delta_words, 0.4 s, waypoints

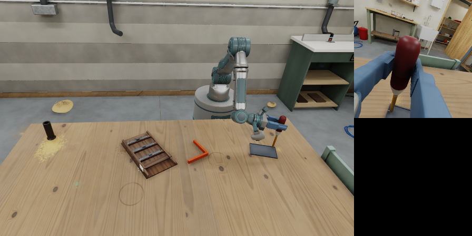R 601 723 998, 98 17 -11, -11 1 -99, 32. Base. Camera 1654, 2 56 82, 100 -3 0

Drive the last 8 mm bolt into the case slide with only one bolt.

R right 5 up 15 away 12 tipnear 4 ccw 4 tipleft 1 close 9 B500500500
